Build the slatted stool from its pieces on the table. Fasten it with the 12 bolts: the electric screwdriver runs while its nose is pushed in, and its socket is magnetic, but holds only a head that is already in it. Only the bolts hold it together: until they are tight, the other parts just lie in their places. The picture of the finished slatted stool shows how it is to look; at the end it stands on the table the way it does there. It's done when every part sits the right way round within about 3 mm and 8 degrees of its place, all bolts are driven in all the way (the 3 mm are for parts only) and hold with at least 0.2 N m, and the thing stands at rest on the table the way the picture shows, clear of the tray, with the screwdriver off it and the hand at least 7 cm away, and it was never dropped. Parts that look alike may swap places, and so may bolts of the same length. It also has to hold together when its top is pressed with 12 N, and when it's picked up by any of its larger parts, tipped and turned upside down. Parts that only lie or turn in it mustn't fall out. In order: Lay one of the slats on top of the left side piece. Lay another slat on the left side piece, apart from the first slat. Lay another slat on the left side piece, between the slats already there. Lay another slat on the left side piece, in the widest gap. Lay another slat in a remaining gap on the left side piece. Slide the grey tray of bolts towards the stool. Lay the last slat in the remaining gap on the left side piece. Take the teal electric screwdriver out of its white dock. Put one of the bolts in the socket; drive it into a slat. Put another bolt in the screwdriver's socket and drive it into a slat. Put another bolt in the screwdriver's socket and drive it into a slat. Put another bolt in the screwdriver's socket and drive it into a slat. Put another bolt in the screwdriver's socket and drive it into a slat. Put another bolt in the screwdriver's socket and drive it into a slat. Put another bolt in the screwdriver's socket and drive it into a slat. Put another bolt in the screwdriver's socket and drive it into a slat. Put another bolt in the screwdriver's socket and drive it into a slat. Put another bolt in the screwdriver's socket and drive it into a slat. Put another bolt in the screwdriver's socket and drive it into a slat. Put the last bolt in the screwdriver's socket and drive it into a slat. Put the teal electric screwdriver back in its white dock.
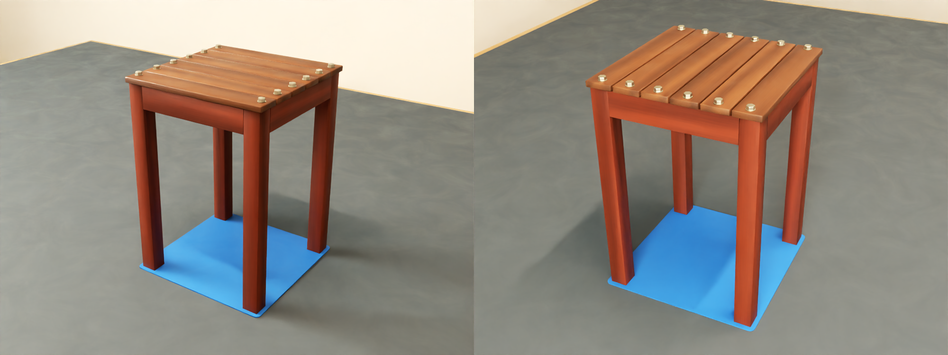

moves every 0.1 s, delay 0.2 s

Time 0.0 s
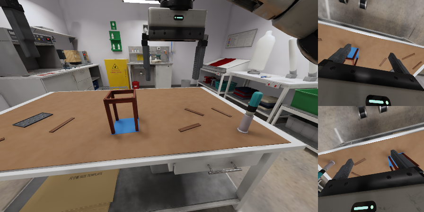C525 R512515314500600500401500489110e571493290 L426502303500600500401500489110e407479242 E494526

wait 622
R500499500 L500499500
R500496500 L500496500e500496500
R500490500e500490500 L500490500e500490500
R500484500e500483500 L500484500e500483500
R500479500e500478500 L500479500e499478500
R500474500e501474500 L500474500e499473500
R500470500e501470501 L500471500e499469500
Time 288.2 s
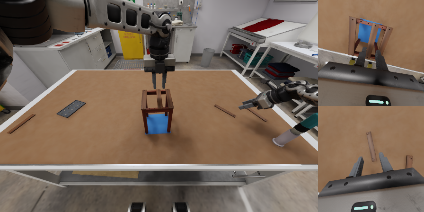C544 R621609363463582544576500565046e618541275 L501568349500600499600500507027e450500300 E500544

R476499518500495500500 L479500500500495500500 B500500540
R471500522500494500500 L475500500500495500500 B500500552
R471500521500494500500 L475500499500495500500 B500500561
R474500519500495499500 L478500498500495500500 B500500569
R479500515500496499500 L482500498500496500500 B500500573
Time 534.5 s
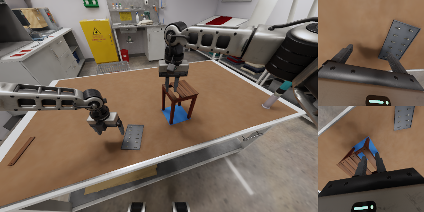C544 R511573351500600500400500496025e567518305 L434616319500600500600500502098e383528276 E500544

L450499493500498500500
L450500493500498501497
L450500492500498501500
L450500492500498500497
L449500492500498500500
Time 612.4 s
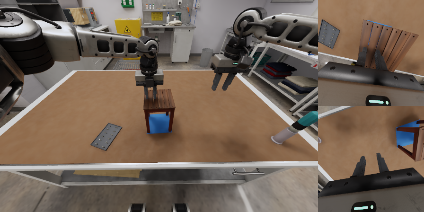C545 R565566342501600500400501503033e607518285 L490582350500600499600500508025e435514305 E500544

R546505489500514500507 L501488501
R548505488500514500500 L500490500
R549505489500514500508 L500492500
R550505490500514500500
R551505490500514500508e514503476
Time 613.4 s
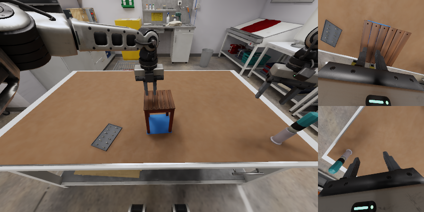C544 R618571331500600500415500552069e626525261 L490577349500600499600500510025e436511302 E500544

R550506490500514500500
R551506489500514500500
R550505488500514500504
R547504488500514499500
R543503490500513499500
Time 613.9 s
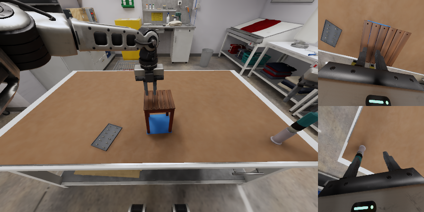C544 R645574325499600500431500573073e628527256 L490577348500600500600500510025e436511302 E500544

R535502492500510499497
R525502495500507499500
R513501498
R504500500500501500500
hold
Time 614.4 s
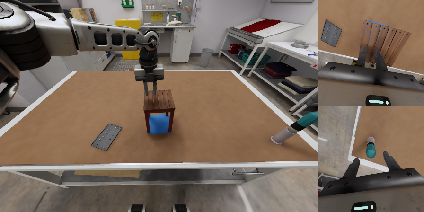C544 R659575322500600500442500581070e627527258 L490577349500600500600500510025e436511302 E500544

hold
hold
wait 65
R500501500
R500503500
R500505500
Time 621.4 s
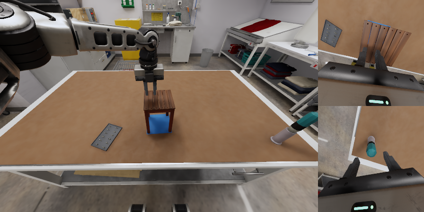C544 R659575323500600500442500581070e627527258 L490577349500600500600500510025e436511302 E500544

R499507500
R498510500500500500503
R498515500
R498520499500500500491
R498525499
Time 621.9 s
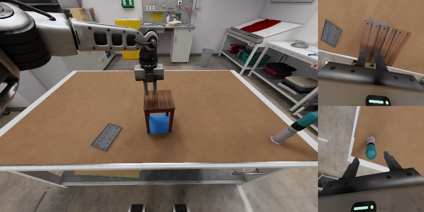C544 R658581322500600500442500582073e627528258 L490577349500600500600500510025e436511302 E500544

R499528500500500500486
R501529501
R501527501501500500497
R501522501
R501514500500500500500
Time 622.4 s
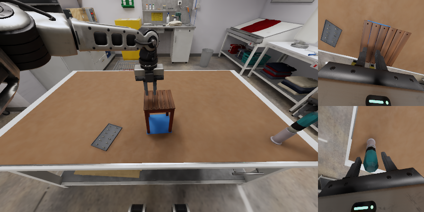C544 R658596323500600500442500582056e627532258 L490577349500600500600500510025e436511302 E500544

R500506500
hold
hold
hold
hold
hold
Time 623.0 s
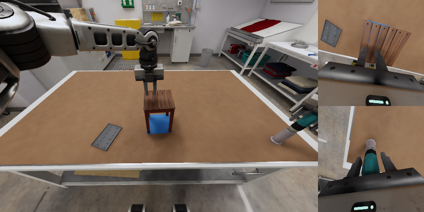C544 R658598323500600500442500582056e627533258 L490577349500600500600500510025e436511302 E500544

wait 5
R500501500
R500502500
R500505500
R500506500
R500505500
Re500505499
hold
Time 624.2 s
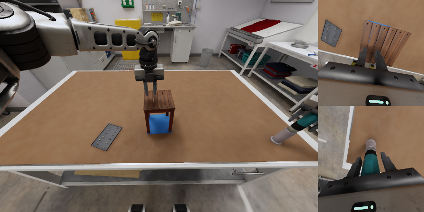C544 R658600323500600500442500582056e627534259 L490577349500600500600500510025e436511302 E500544

hold
hold
hold
hold
hold
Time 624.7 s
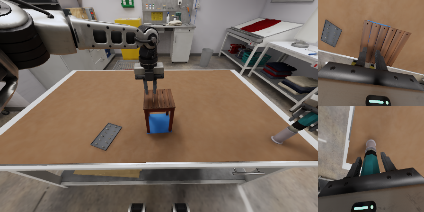C545 R658599322500600500443500582056e626534258 L490576350500600499600500508025e435511304 E500544

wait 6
R500500500500500500460
R500500500500500500460
R500500500500500500460
hold
hold
R500496500
R500490500
R500478500
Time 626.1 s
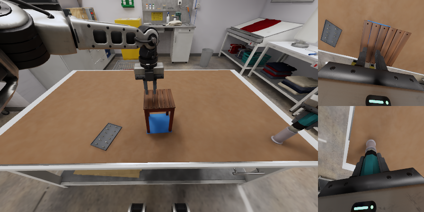C545 R658599322500600500443500582034e626534258 L490576350500600499600500508025e435511304 E500544

R500466499
R500457500
R498451501
R498448502
R500450501
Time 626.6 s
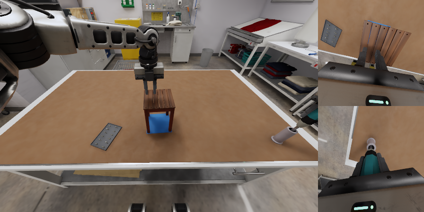C545 R658584322500600500443500582034e626530257 L490576350500600499600500508025e435511304 E500544

R500457500
R499465499
R499478499
R500490500
hold
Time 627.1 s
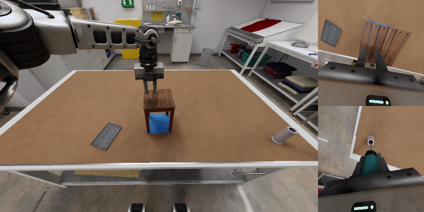C545 R658561322500600500443500582034e624524260 L490576350500600499600500508025e435511304 E500544

hold
hold
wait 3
B500500502
R496499504 L496500499 B500500512
R489499515500497500500 L487500498500498500500 B500500527
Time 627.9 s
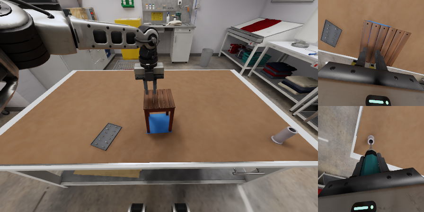C545 R658561322500600500443500582034e624524261 L490576350500600499600500508025e435511304 E500544

R480498528500495500500 L476500498500495500500 B500500544
R475497535500494499500 L470500498500493500500 B500500557
R475497533500494499500 L472500497500494500500 B500500565
R480498524500495500500 L479500496500495500500 B500500567
R488499513500497500500 L488500497 B500500565
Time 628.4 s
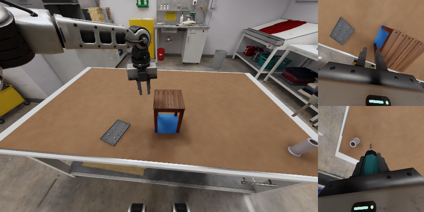C544 R642558342500600500434500575034e613520282 L473573349500600500598500521025e418507297 E500544

R498499502 L497499499 B500500557
R507498492501502500500 L507499500500502500500 B500500546
R516498480501504500500 L517499502500504500500 B500500531
R523499470500505500500 L525500503500505501500 B500500514
R526500465500506500500 L529500503500506501500
